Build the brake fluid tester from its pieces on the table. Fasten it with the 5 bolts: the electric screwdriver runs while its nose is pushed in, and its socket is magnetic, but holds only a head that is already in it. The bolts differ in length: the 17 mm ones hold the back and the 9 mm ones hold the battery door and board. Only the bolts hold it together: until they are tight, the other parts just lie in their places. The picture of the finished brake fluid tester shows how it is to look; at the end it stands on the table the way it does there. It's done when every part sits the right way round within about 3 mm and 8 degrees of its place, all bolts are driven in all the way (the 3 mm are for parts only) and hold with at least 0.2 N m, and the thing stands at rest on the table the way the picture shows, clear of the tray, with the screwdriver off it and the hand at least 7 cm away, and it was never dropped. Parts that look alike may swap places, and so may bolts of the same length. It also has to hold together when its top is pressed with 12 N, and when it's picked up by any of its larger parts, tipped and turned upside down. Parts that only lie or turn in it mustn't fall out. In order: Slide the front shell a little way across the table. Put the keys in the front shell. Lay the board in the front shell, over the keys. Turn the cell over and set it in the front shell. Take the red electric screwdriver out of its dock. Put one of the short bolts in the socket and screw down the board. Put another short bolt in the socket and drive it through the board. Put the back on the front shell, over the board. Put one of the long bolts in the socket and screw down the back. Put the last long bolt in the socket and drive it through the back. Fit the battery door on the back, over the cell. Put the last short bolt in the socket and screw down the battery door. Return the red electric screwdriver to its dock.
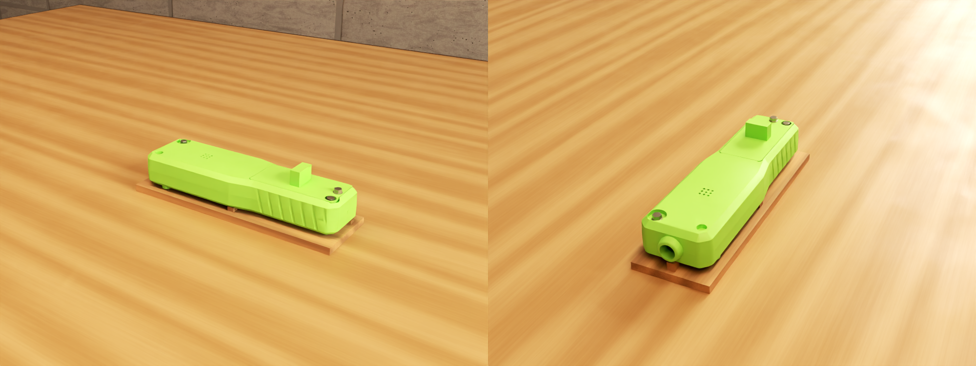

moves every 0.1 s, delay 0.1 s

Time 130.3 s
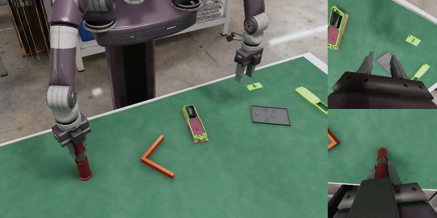C544 R436701411501600502424502435032e438598463 L580695497500600500581500558047e560577526

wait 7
R499498499
R498496499
R498493499
R498487499
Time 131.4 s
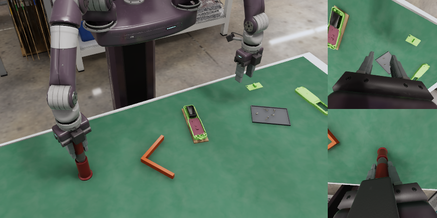C544 R436701411501600502424502435032e438598463 L580695497500600500581500558047e560577526

R499481500
R501472501
R502465501
R502462500
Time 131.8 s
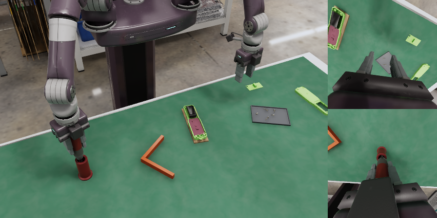C544 R436694410501600501424501435032e438594465 L580695497500600500581500558047e560577526

R501463501
R500470501
R499480502
R500490502
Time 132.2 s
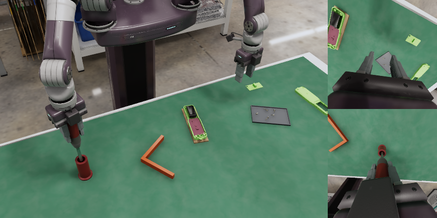C544 R436680410501600501424501435032e439586469 L580695497500600500581500558047e560577526

R500495501
hold
hold
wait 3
L502500500500499500500
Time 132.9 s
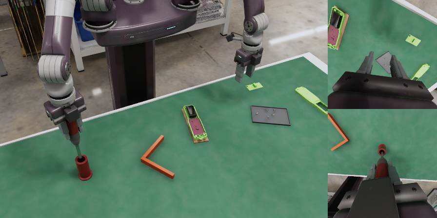C544 R436678410501600501424501435032e439585470 L580695497500600500581500558047e560577526

L504502499500497500540
L509504496500495500540
L515506493500492500529
L521509489500488500500
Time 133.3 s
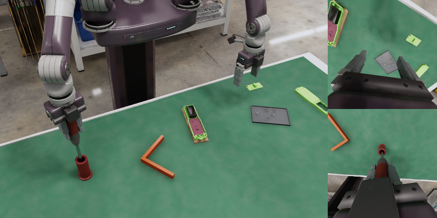C544 R436678410501600501424501435032e439585470 L582696496500600500578500562094e561578525

L527513486499485500500
L529514486499483500500
L529514488500483499500
L526512489500484499500
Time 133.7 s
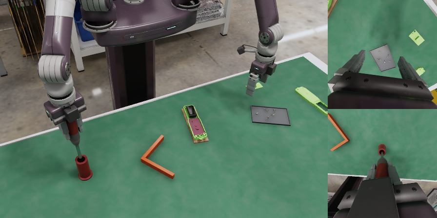C544 R436678410501600501424501435032e439585470 L593702490499600500562500578094e567586522

L522511492499487499500
L516507495499490499500
L511504497500494500500
L506502499500497500500
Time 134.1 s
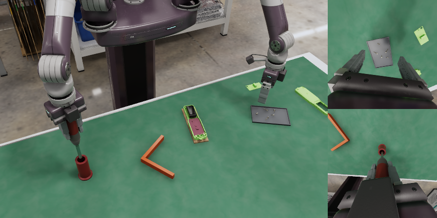C544 R436678410501600501424501435032e439585470 L602706486500600500548500588094e573594520

hold
L500499501
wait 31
L500499501500499500500
L500500501500497500500
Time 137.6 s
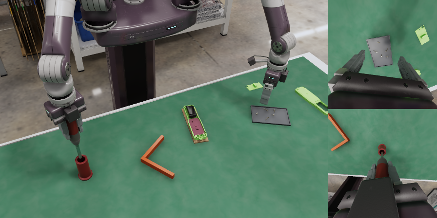C544 R436678410501600501424501435032e439585470 L603707486500600500546500589094e573596519

L499501501499494500460
L499502501499489500460
L499503501500484500460
L498505501500480500460
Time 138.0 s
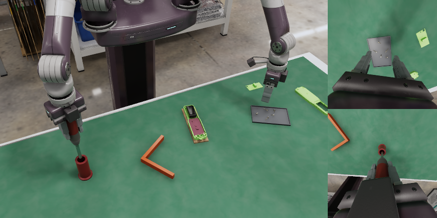C544 R436678410501600501424501435032e439585470 L603707486500600500538500593054e574596519

L498506501500476500460
L498506501500473500500
L497506501500472500500
L497506502500472500500
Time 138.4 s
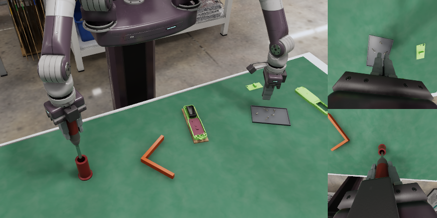C544 R436678410501600501424501435032e439585470 L602710485500600500505500600008e574598518

L497506502500473500500
L497506502500473500500
L497507502500472499500
L497507502500472499500
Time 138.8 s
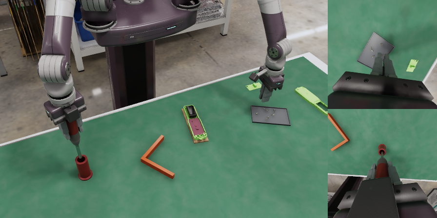C544 R436678410501600501424501435032e439585470 L601713486500600500465500594008e574599518

L497507502499473500500
L498507502499476500500
L498508502500479500500
L498508501500484500500
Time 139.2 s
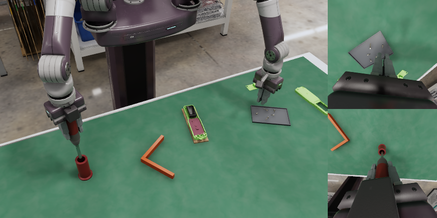C544 R436678410501600501424501435032e439585470 L600716486500600500432500573008e574601517

L499506501500489500500
L500505501500494500500
L500503501
L500501501
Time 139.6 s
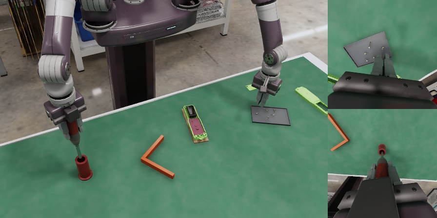C544 R436678410501600501424501435032e439585470 L599719486500600500420500560008e574604516

hold
hold
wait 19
L500501501
L500505501499502500500
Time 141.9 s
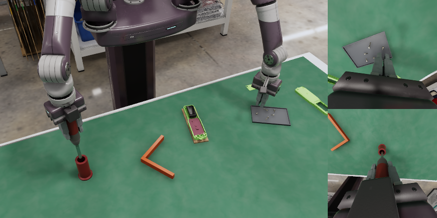C544 R436678410501600501424501435032e439585470 L599720486500600500420500560008e574604516

L500511501499504500500
L501516501500506500500
L501517501500506500500
L501514501
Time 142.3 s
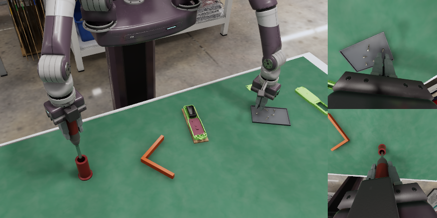C544 R436678410501600501424501435032e439585470 L599725486500600500424500565008e575608515

L500510500
L500507500
L500505500500501499500
L500503501
